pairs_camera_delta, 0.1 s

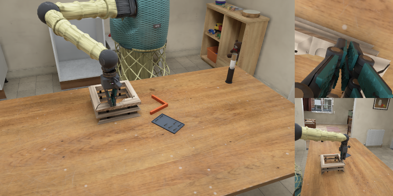R -180 16 1250, -1 84 55, -91 21 -35, 5. Base. Camera 816, 1 -84 -54

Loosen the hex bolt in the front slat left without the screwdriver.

position x=-2 y=+3 z=+1 rotation rx=+0.0 ry=+4.6 rz=+2.9 grip=-5 | base forward=+0 left=+0 turn_left=+0.0
